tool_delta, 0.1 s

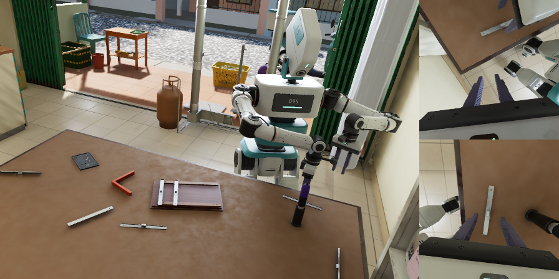R 524 880 1230, 0 100 -1, -45 -1 -89, 66. L 698 794 1318, 0 100 0, -78 0 62, 34. Base. Camera 1703, 4 46 89, 100 -9 0

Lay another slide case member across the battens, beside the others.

R500500500500500500500 L500500500 B500500500
